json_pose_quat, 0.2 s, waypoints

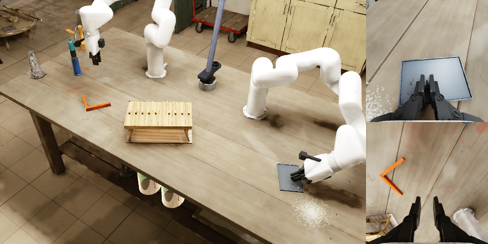R 371 -480 200, 0 0 -100, -92 -39 0, 24. L 388 674 35, 27 -66 -70, -92 -38 1, 9. Camera 1419 793 1126, -63 -42 -65, -56 83 0
{"right": {"position": [0.371, -0.480, 0.200], "rotation": [0.001, -0.835, 0.551, 0.000], "gripper": 0.024}, "left": {"position": [0.388, 0.674, 0.035], "rotation": [0.219, 0.767, -0.511, 0.322], "gripper": 0.009}}

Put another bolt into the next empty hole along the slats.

{"right": {"position": [0.370, -0.480, 0.200]}, "left": {"position": [0.389, 0.673, 0.031], "rotation": [0.219, 0.767, -0.511, 0.320], "gripper": 0.010}}
